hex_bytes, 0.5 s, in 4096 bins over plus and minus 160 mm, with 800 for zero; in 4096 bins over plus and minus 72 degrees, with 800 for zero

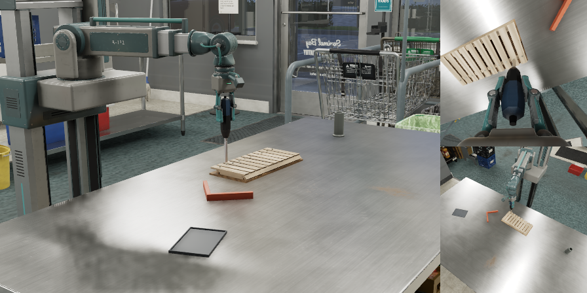R 11 392 1913, 1 100 0, -86 1 -50, 30. Base. Camera 578, 0 25 97, 100 1 0

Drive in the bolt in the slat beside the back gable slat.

80B80284E800800800C9B800800800
